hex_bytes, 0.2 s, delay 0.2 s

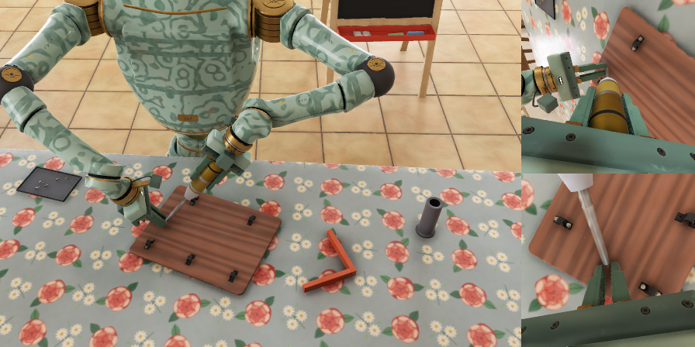R -263 982 815, 45 89 12, 27 -1 -96, 10. L -149 872 848, -63 75 -19, 77 62 -14, 37. Base. Camera 1012, -1 71 71, 100 1 0

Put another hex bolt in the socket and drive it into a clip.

79E7EF6C88107D5673E7A7547C577A72784D806C17800800800
